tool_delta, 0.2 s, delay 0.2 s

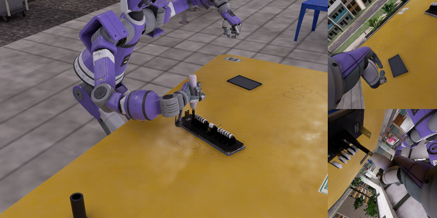R 152 744 1505, 95 2 30, -30 3 95, 0, tips 35 65 102, 20 40 65, 5 39 65, -10 37 59. L 311 702 2009, 0 100 0, -74 0 68, 2, tips 17 -35 106, 18 -59 107, 7 -44 74, -10 -40 66. Base. Camera 905, -2 48 88, 100 3 0

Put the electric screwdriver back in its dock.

R504501500501499501500t500501500i501507494m501508494r499507494 L500500500500500500499t500500500i500500500m500501500r500500500 B500500500
